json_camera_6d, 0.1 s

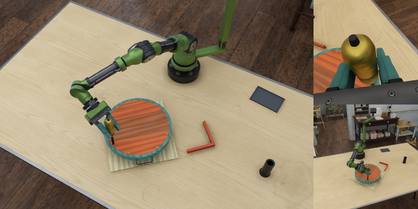R -176 110 1453, 62 78 7, -69 60 -41, 40. Camera 1468, -1 -56 -83
{"arm": {"position": [-0.176, 0.110, 1.453], "rotation": [0.359, -0.203, -0.911, -0.693, 0.595, -0.406], "gripper": 0.040}}

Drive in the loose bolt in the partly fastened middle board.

{"arm": {"position": [-0.176, 0.113, 1.460], "rotation": [0.358, -0.202, -0.912, -0.694, 0.595, -0.405], "gripper": 0.000}}
